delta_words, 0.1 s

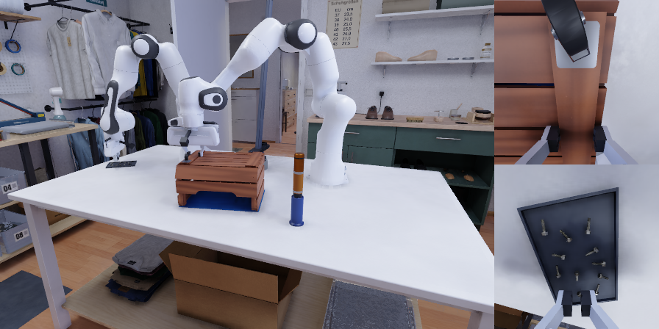R -722 430 1554, 0 100 0, 6 0 -100, 9. L -210 291 1114, 0 100 0, -99 0 16, 36. Camera 468, 0 29 96, 100 1 0

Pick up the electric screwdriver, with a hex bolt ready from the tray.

R down 6 open 1 L down 2 tipaway 0 close 35
